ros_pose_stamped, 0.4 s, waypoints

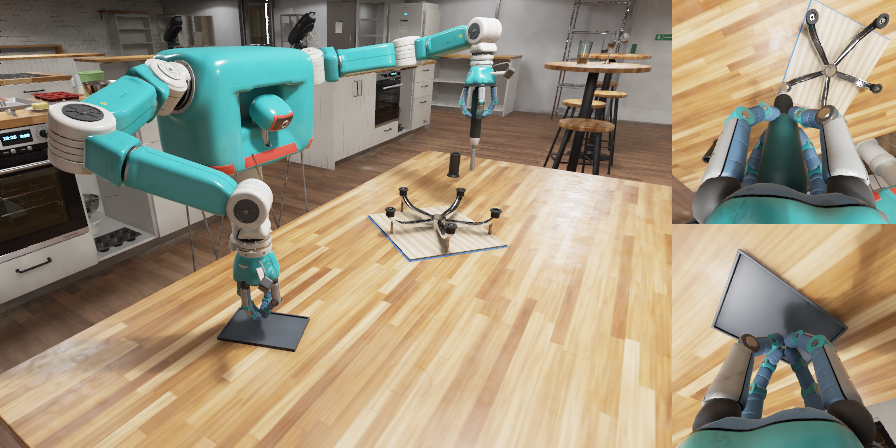R 443 -417 39, 0 0 -100, -99 -16 0, 7, tips 0 -10 123, 10 0 123, 0 10 123, -10 0 123. L 577 348 301, 9 -9 -99, 42 -90 12, 24, tips 0 16 122, 15 0 122, 0 -22 122, -22 0 122. Base. Camera 930 -887 512, -51 76 -41, 83 56 0
right_pose: {position: {x: 0.4431, y: -0.4174, z: 0.0392}, orientation: {x: -0.762, y: 0.647, z: 0.000, w: 0.001}}
right_gripper: {position: 0.0065}
right_thumb: {thumb_x: 0.0000, thumb_y: -0.0099, thumb_z: 0.1232}
right_index: {index_x: 0.0099, index_y: 0.0000, index_z: 0.1232}
right_middle: {middle_x: 0.0000, middle_y: 0.0100, middle_z: 0.1233}
right_ring: {ring_x: -0.0104, ring_y: 0.0000, ring_z: 0.1233}
left_pose: {position: {x: 0.5771, y: 0.3484, z: 0.3007}, orientation: {x: 0.974, y: 0.218, z: 0.035, w: 0.055}}
left_gripper: {position: 0.0241}
left_thumb: {thumb_x: 0.0000, thumb_y: 0.0157, thumb_z: 0.1222}
left_index: {index_x: 0.0150, index_y: 0.0000, index_z: 0.1217}
left_middle: {middle_x: 0.0000, middle_y: -0.0218, middle_z: 0.1221}
left_ring: {ring_x: -0.0216, ring_y: 0.0000, ring_z: 0.1221}
base: {forward: 0.0000, left: 0.0000, turn_left: 0.000}

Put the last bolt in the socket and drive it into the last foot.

right_pose: {position: {x: 0.4363, y: -0.3597, z: 0.0451}, orientation: {x: -0.914, y: 0.406, z: 0.000, w: 0.000}}
right_gripper: {position: 0.0000}
right_thumb: {thumb_x: 0.0000, thumb_y: -0.0059, thumb_z: 0.1214}
right_index: {index_x: 0.0048, index_y: -0.0010, index_z: 0.1209}
right_middle: {middle_x: 0.0000, middle_y: 0.0044, middle_z: 0.1207}
right_ring: {ring_x: -0.0035, ring_y: -0.0010, ring_z: 0.1199}
left_pose: {position: {x: 0.5400, y: 0.2578, z: 0.2812}, orientation: {x: 0.980, y: 0.091, z: 0.077, w: 0.160}}
left_gripper: {position: 0.0094}
left_thumb: {thumb_x: -0.0010, thumb_y: 0.0007, thumb_z: 0.1133}
left_index: {index_x: -0.0110, index_y: -0.0080, index_z: 0.1027}
left_middle: {middle_x: 0.0000, middle_y: 0.0112, middle_z: 0.1001}
left_ring: {ring_x: 0.0084, ring_y: -0.0080, ring_z: 0.1031}
